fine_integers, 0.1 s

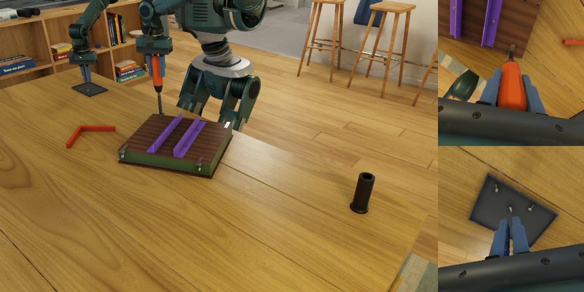R 360 -423 55, 0 0 -100, 67 -74 0, 7. L 385 93 216, -1 0 -100, 47 -89 0, 30. Base. Camera 1159 1033 661, -65 -55 -52, -65 76 0
36004,-42266,5522,-29280,-11366,-42,668,38522,9324,21569,-30495,-7526,89,3047,0,0,0

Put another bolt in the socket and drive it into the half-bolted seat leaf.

35987,-42283,5558,-29270,-11362,-78,834,38506,9218,21494,-30498,-7519,81,100,2,9,0
